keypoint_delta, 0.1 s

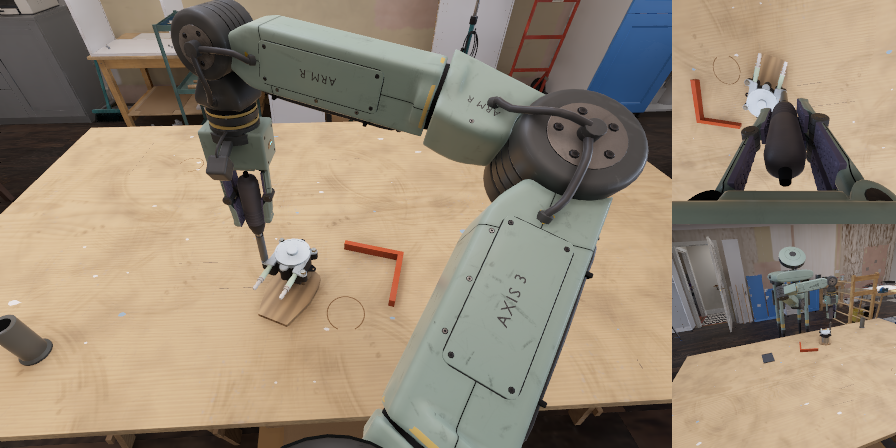R -131 344 400, 0 100 0, -99 0 10, 31. Base. Camera 556, 0 68 73, 100 0 0

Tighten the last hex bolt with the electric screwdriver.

R500504501484501501516501497
